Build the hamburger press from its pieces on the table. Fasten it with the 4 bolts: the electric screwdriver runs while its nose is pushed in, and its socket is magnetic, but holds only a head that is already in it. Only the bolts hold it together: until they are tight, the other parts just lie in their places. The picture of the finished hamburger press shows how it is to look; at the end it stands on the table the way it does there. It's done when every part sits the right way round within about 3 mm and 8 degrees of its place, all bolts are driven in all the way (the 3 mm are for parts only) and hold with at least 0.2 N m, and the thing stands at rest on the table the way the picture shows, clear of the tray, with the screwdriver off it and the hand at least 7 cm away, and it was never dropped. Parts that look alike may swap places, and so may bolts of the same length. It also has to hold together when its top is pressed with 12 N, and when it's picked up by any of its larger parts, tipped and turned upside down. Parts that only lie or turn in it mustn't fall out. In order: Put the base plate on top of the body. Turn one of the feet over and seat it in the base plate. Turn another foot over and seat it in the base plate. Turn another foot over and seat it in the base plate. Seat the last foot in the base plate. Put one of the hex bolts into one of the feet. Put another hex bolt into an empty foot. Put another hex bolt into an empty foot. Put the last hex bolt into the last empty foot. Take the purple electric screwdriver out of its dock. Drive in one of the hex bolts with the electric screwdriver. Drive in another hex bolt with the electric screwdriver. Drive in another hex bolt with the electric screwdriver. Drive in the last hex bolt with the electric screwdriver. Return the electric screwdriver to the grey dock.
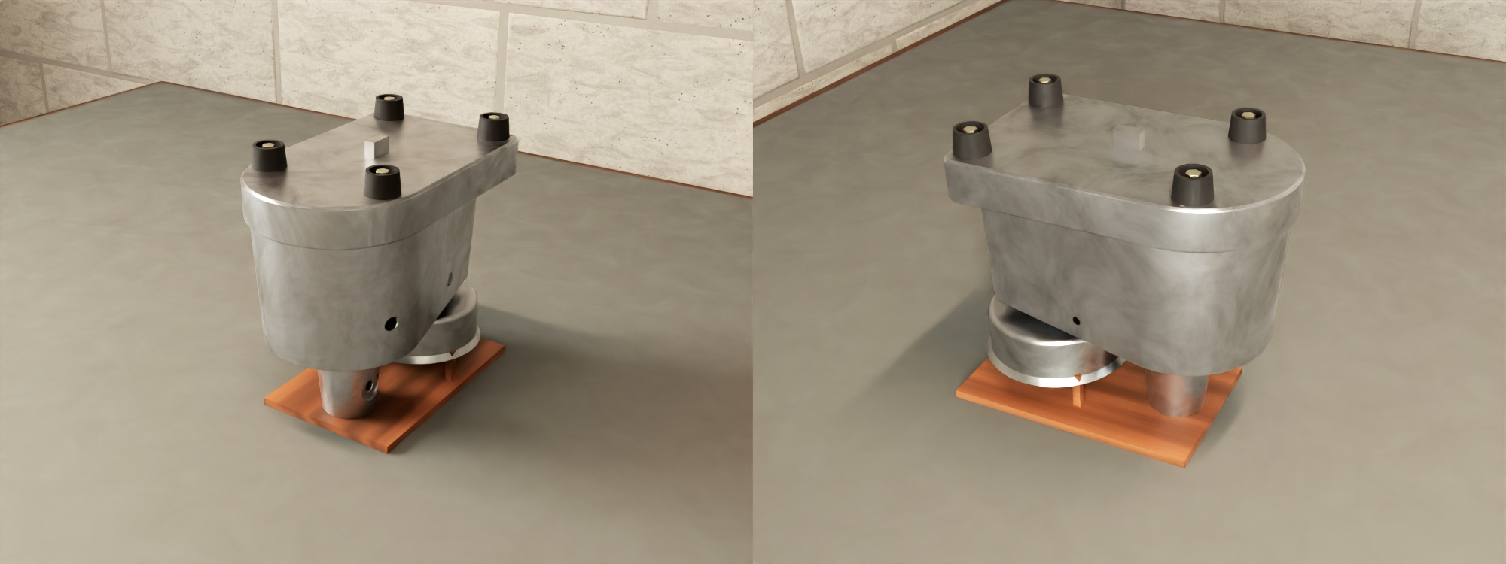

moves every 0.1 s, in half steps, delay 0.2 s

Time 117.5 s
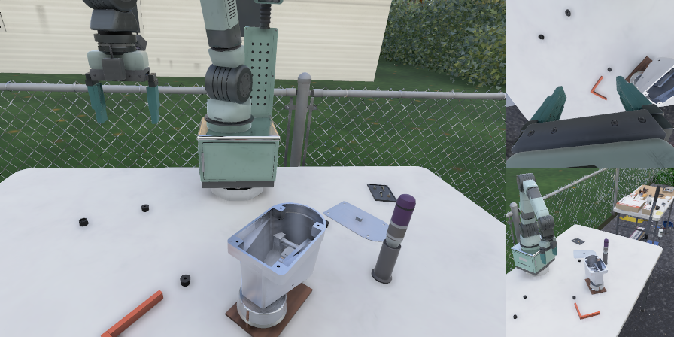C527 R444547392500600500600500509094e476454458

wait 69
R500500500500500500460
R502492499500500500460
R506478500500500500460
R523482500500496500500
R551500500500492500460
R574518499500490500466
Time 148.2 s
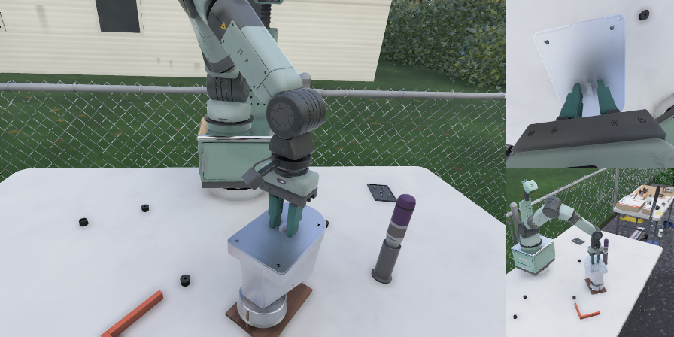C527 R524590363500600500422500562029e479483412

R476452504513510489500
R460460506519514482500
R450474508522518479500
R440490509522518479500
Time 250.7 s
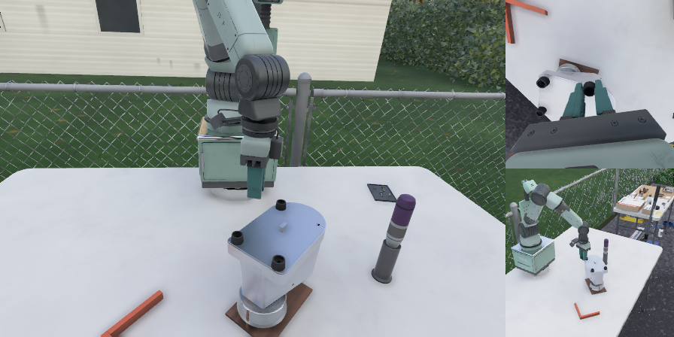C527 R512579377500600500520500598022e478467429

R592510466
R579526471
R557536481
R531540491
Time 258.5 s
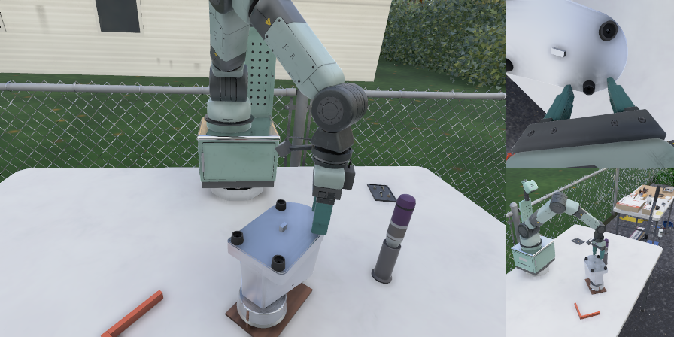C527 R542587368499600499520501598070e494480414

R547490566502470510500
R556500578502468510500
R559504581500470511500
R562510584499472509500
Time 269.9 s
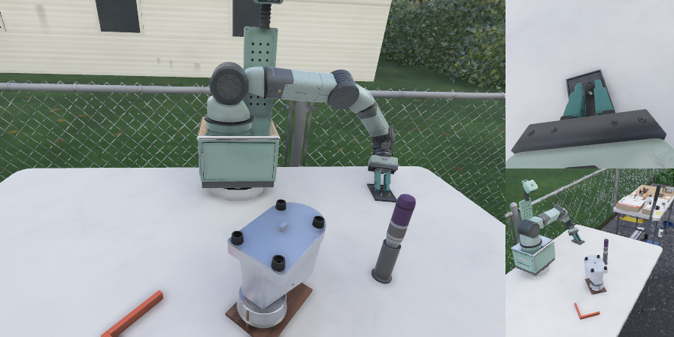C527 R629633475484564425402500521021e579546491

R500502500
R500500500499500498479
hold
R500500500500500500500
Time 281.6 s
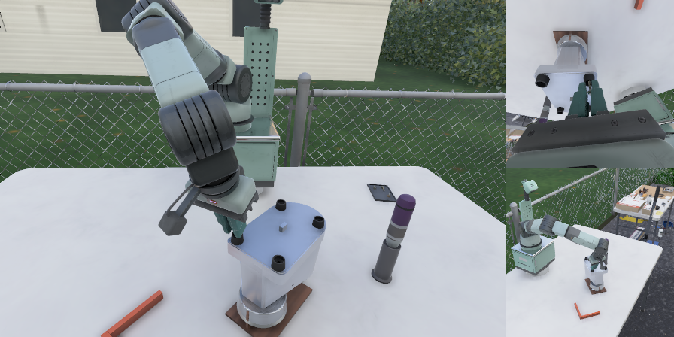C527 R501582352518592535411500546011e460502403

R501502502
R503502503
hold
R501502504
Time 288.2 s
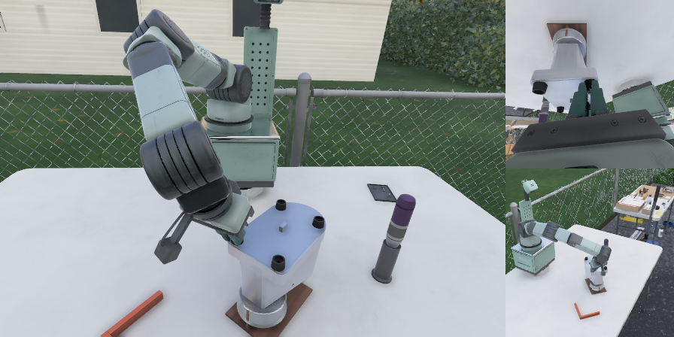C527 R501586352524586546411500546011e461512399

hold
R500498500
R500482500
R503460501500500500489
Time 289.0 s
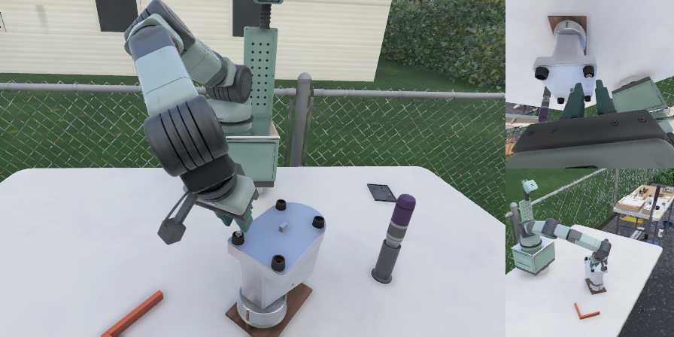C527 R503577354524585546411500546017e461507400

R576494568507500495500
R578502567508500497500
R580508569506502498500
R582514572505502496500
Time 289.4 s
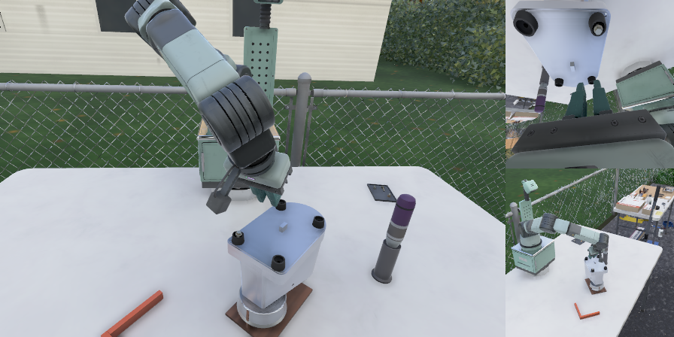C527 R518574368526583550411500546017e462500404

R579518571505502496500
R577518570505502496500
R575520571
R576524568504500499500
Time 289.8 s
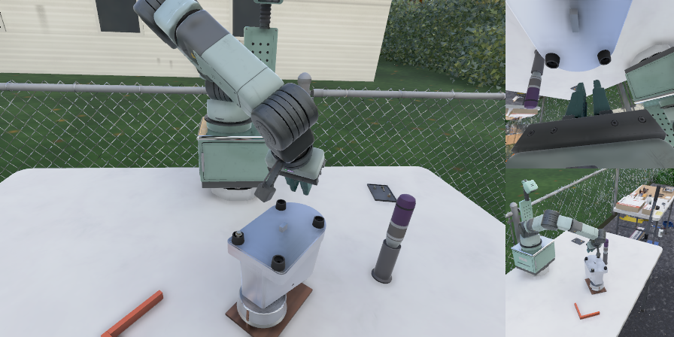C527 R536577384528580553412500547017e466496405

R576526568505500496500
R576530568505502496500
R573530567
R575528571504500499500
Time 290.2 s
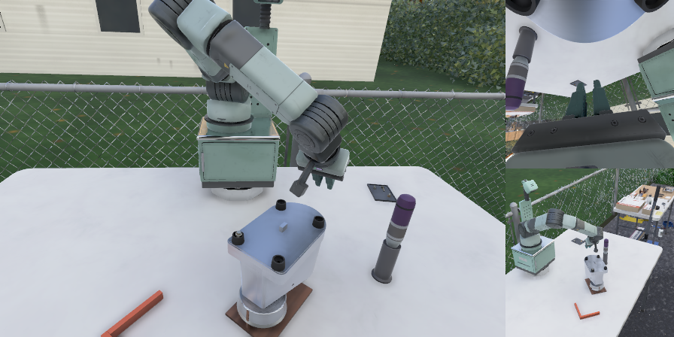C527 R553583399530578555412500548017e473497403

R574528569503500497500
R571530566503502497500
R570532564503502497500
R572534563504502499500
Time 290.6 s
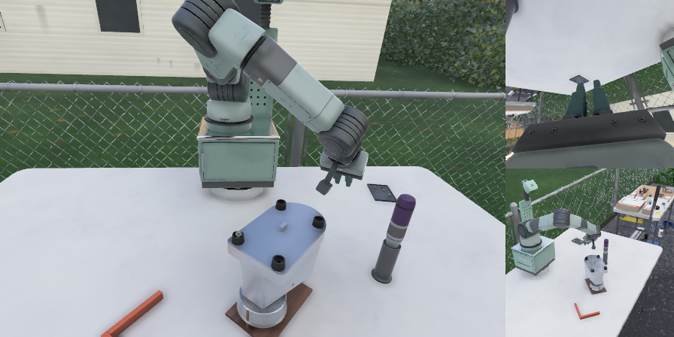C527 R570589415531576557412500548017e484500400

R575536564504502499500
R572534563503500497500
R571532561503500497500
R571534559503502497500
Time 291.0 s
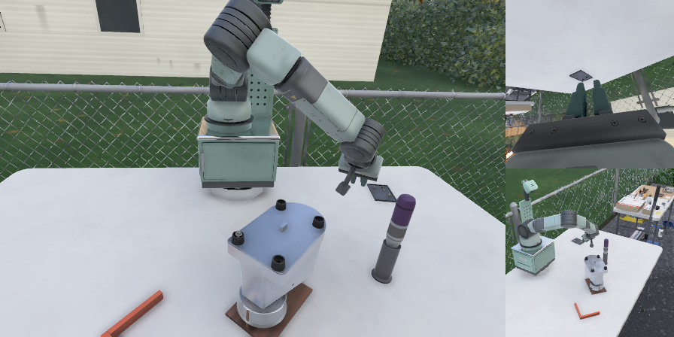C527 R586597430533574559413499549017e498506398

R574536562503502497500
R576534562503502497500
R575536566505502496500
R573540565505502496500
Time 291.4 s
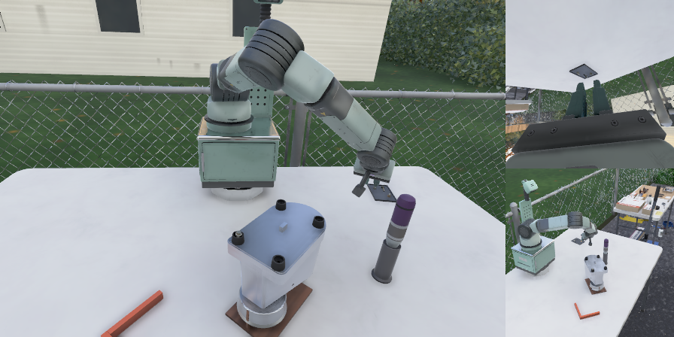C527 R602605443534572561413500549017e514514398

R573542567506502498500
R571542566504502499500
R568544565503502497500
R568548565505502496500
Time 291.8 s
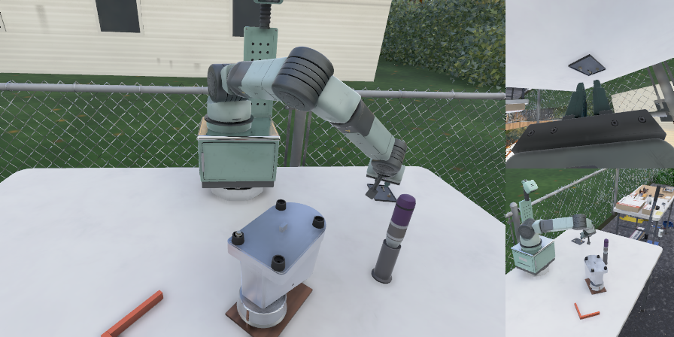C527 R618614458536568564413499550017e531525402

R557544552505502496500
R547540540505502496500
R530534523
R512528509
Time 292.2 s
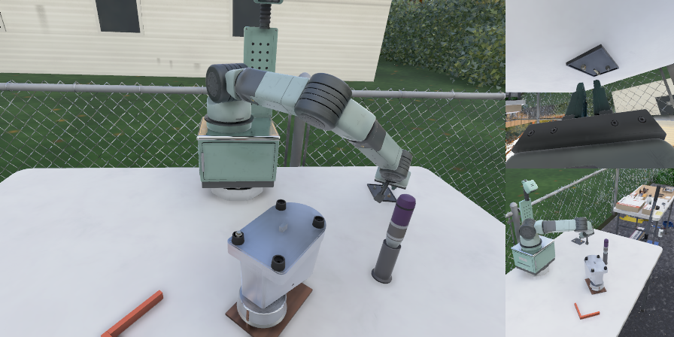C527 R632624471538565566414499551017e545538410

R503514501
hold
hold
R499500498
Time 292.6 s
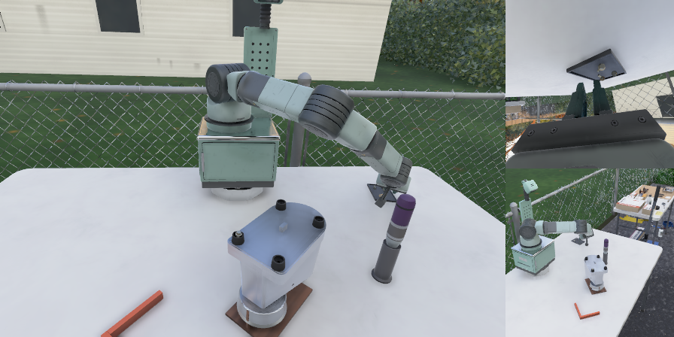C527 R635629473539564566414500551017e549544412

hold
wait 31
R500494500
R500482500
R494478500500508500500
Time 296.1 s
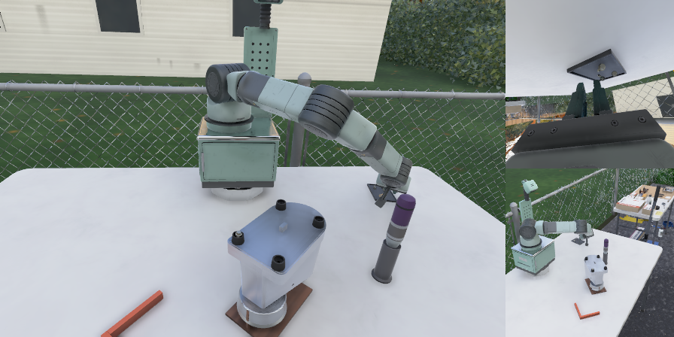C527 R635629473539564566414500551017e549544412

R480486499500518500500
R471496498500522500500
R468508499500524500500
R474516499500520500500
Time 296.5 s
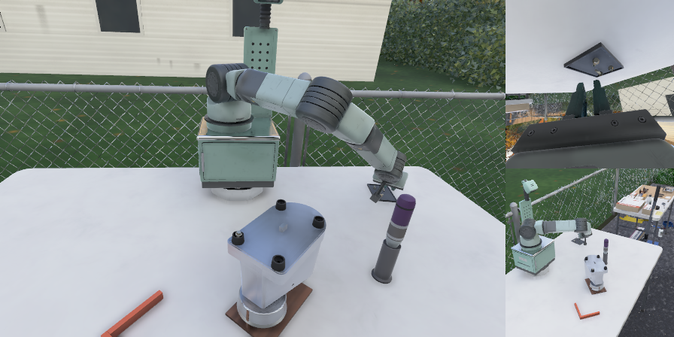C527 R632625473545564562419500559017e546540410

R485520499500510500500
R496516499500504500500
hold
hold
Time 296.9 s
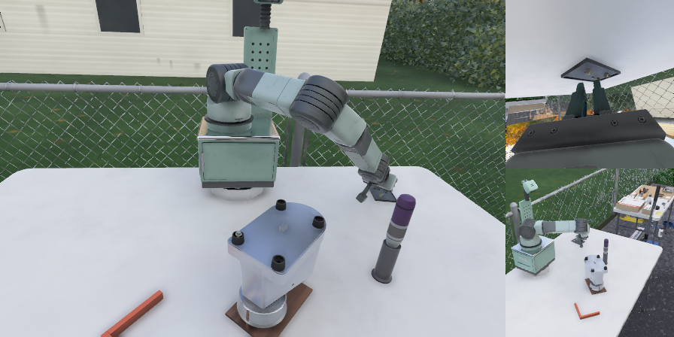C527 R627628473552564556427500568017e542539407

hold
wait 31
R500504500
R500514500
R499518498
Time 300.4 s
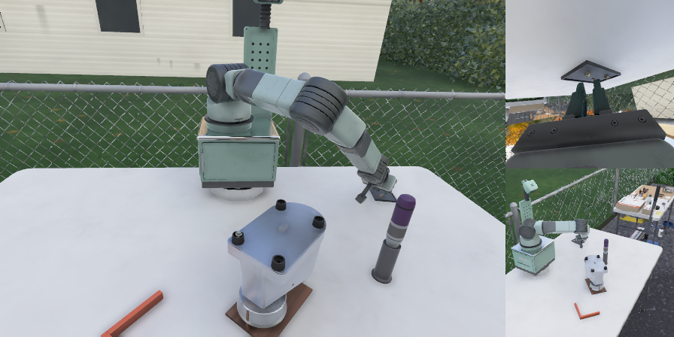C527 R628629473552564556427500568017e543539407

R497518499
R497514499
R500510500
R500506500
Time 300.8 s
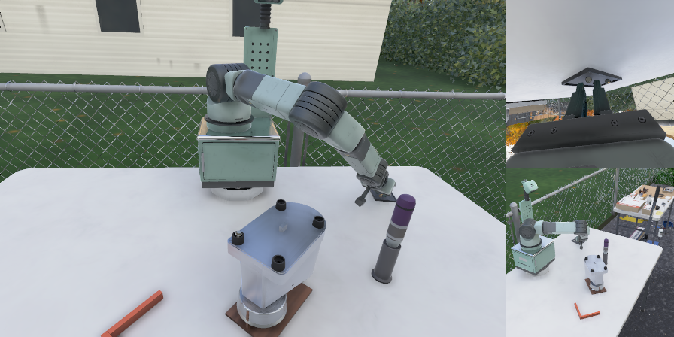C527 R627632473552564556427500568017e542542407

R500504500
hold
hold
R500500500500500500483
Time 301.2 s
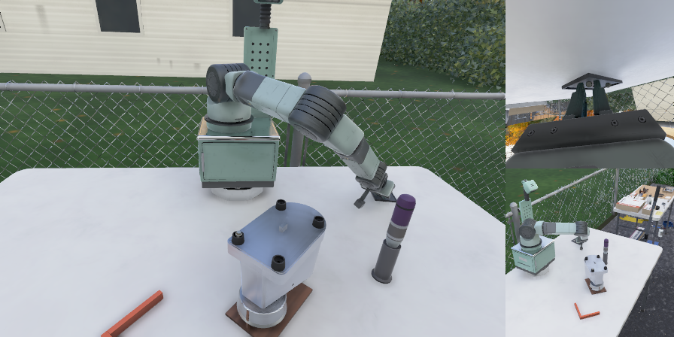C527 R627634472552564556427500568017e542544407

hold
hold
hold
hold
hold
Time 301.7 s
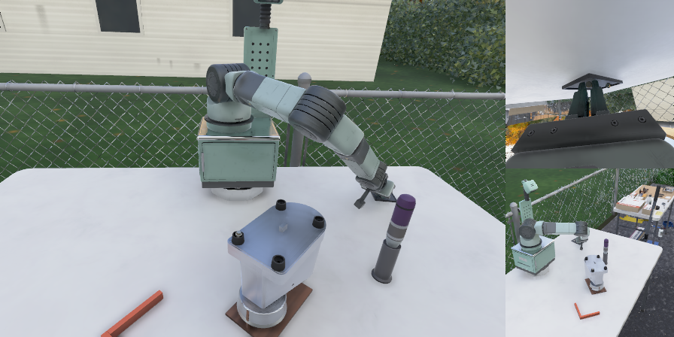C527 R627634472552564556427500568011e542544407

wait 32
R500498500
R497482499
R493464492498500501500
R480454473492500507500
R463452456488500513500
R448450440483500517500
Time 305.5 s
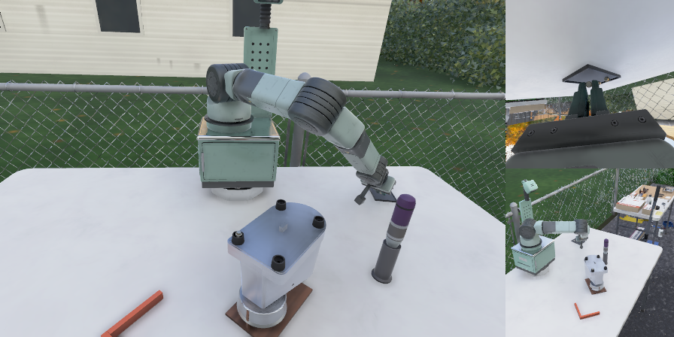C527 R626629471551566555427500568011e542540407

R440450430479500518500
R437450425479500518500
R435452426483500519500
R438452425485500516500
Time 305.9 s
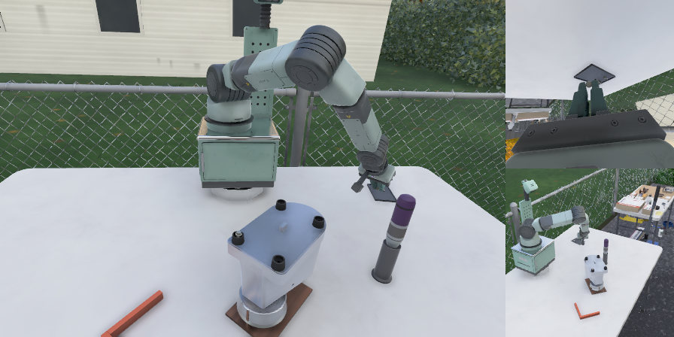C527 R614617457543578545427501568011e538515409

R440452418485500516500e463418526
R441454419484498514500
R436454419484498514500
R434456420486500514500
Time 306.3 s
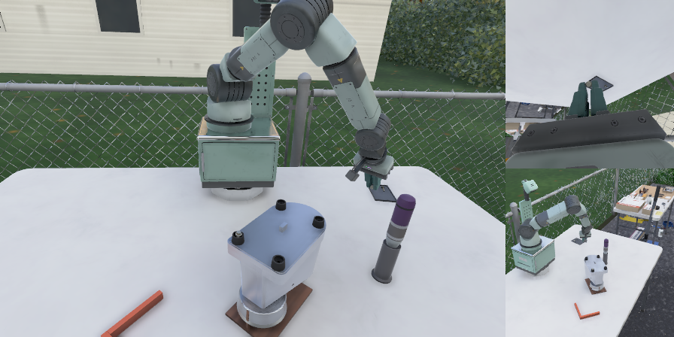C527 R601607440533588535427501569011e529495414

R434458420486500514500
R434460420486500514500
R435460421488500513500
R434458420488500513500
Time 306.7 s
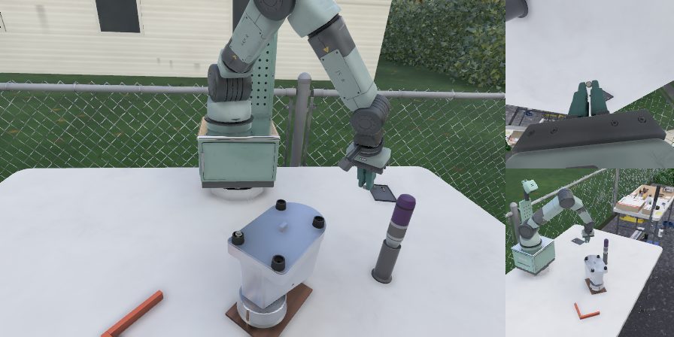C527 R586597422524594524427501568011e519483419

R434458418486500514500
R436462419486500514500
R440464422488500513500
R436464419488500513500
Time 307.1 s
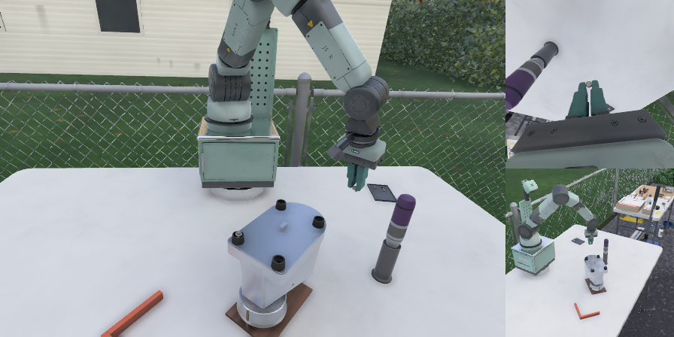C527 R572588404515598515427501569011e511475423

R435464415485500512500
R433466416485500512500
R431464415484500514500
R432468414484500514500
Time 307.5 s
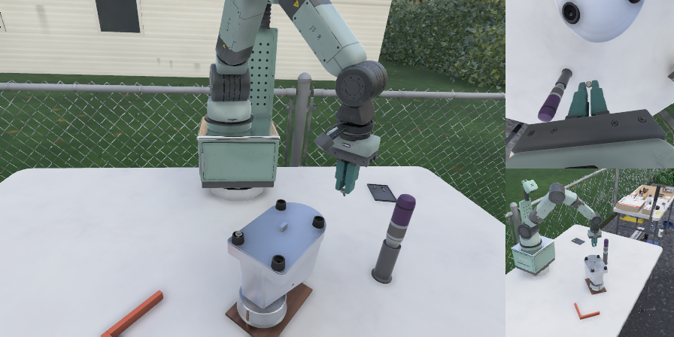C527 R558580386506600504427501568011e506472425

R432472412484500514500
R430476413483502517500
R431480415481502518500
R431488415479500518500
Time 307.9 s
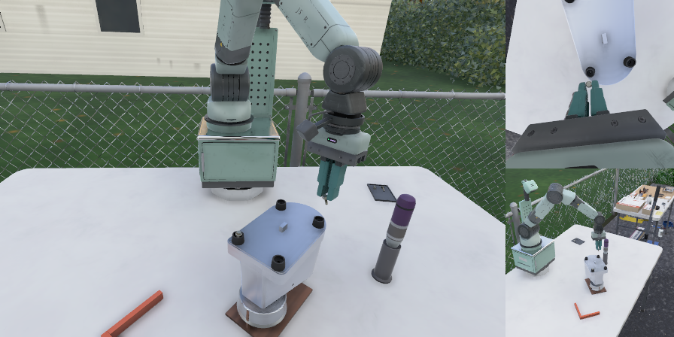C527 R542573367495600493427501568011e502471425

R431496415478500521500
R434512420478500521500
R446530433479500518500
R466538459485500512500
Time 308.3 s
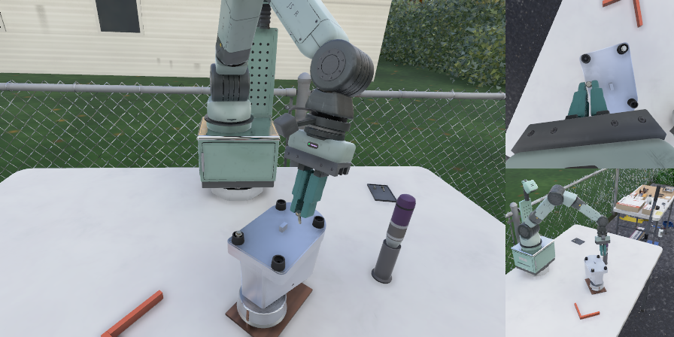C527 R527571348480595478427501569011e502473422

R484542480
R496534495
R500524500
R501512502
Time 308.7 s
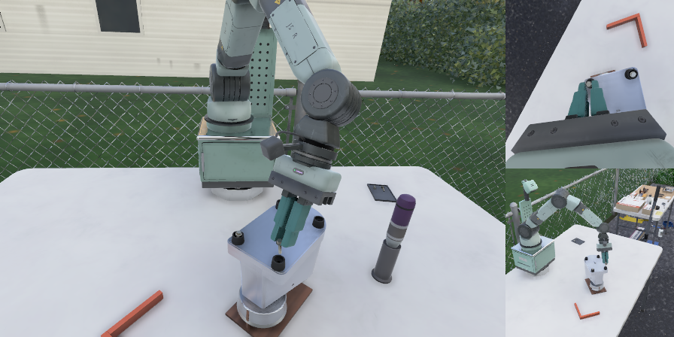C527 R520579340474592470427502569011e505478418

hold
hold
hold
hold
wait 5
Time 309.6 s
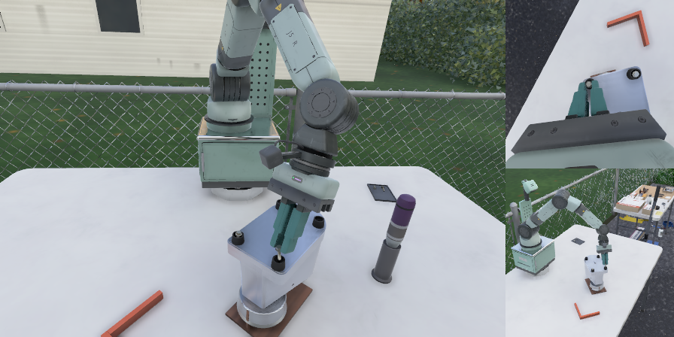C527 R520581340474592470427502569011e505479417

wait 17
R502502499
R501506497501500502500
R501506497
hold
R500502500
R498504501
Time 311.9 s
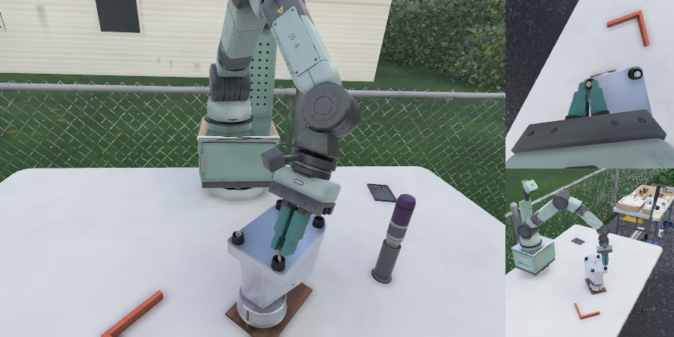C527 R520582340473592470427501569011e506480416

R497504499
R497502497
R495502498498500501500
R497504497497500503500
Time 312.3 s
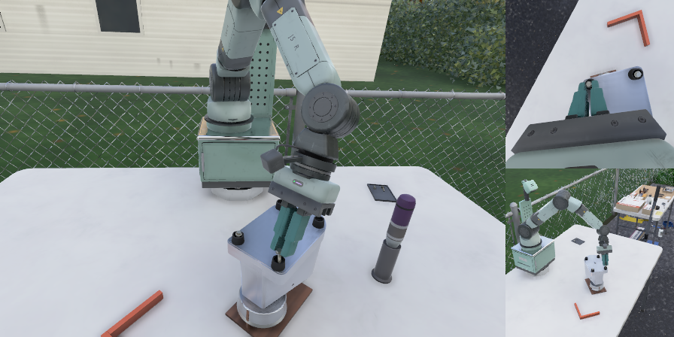C527 R520583340473592470427501569011e506480416

R499504498494500506500
R503504501490500508500
R503504503490500508500
R503502503492500507500
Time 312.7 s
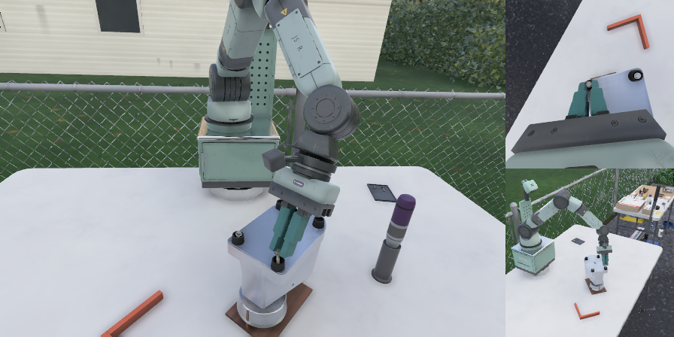C527 R520583339470589467427501569011e508480416

R501502504494500506500
R503502501494500506500
hold
R501502502
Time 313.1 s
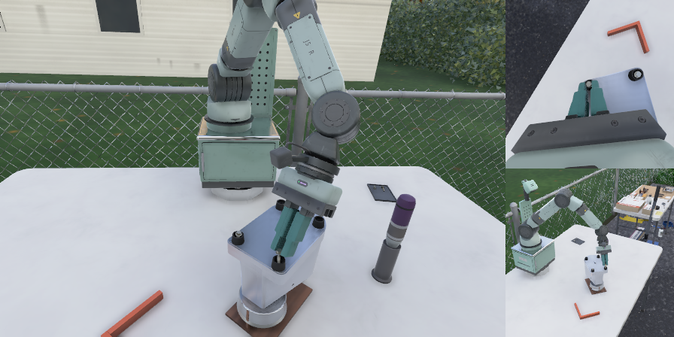C527 R520583340465586462427501568011e512480418

hold
R501504502
hold
R500504500
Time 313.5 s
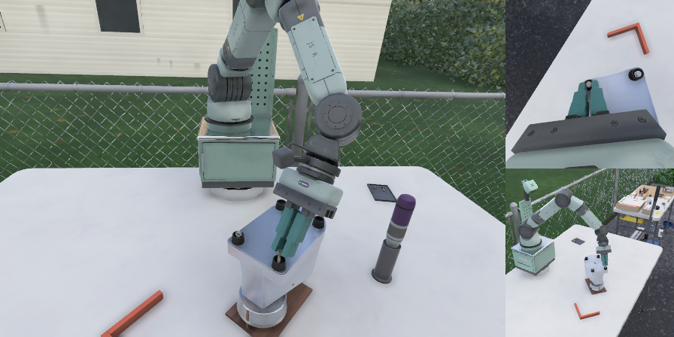C527 R520584340465585461427501568011e514480419

R500506500
hold
R500504500
hold
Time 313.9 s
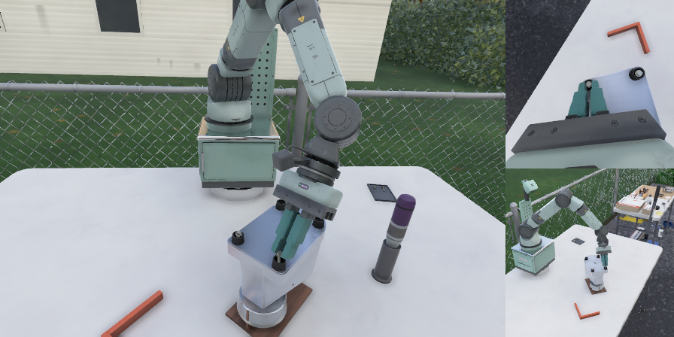C527 R520585340465585461427501568011e514481418

hold
R502502499
hold
hold
hold
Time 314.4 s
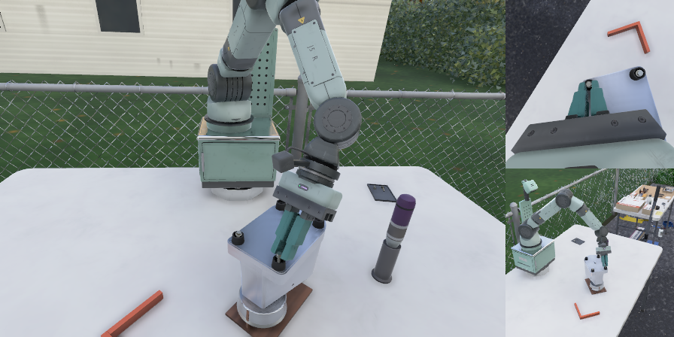C527 R520585340464585461427501569011e514481418

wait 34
R499500498500500500517
hold
hold
hold
R500498500
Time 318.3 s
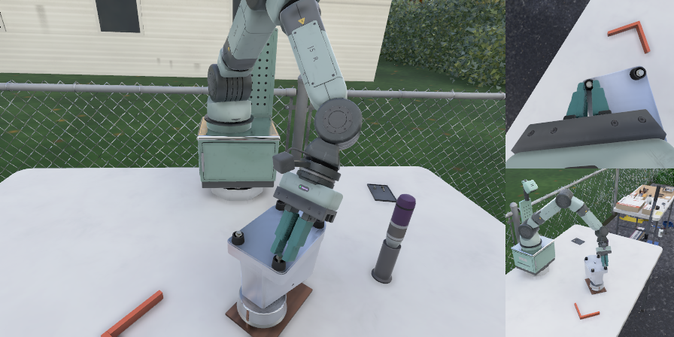C527 R521585340464585461427501568022e514481418

R501484502
R504468505500498500491
R514464520498496501500
R530466540497494503500
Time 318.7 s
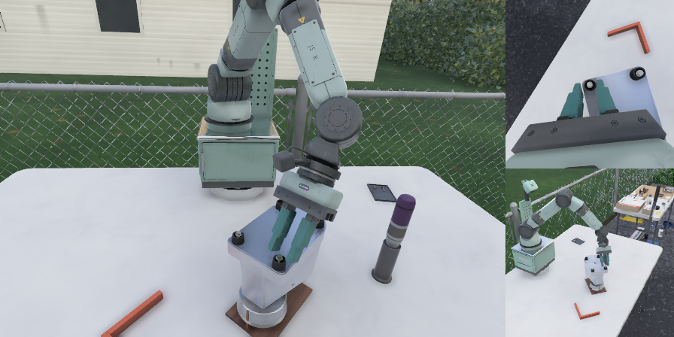C527 R521584340465585461427501568028e514481418

R548478561495490504500
R557492575495488504500
R564502581495488504500
R566508582495490504500
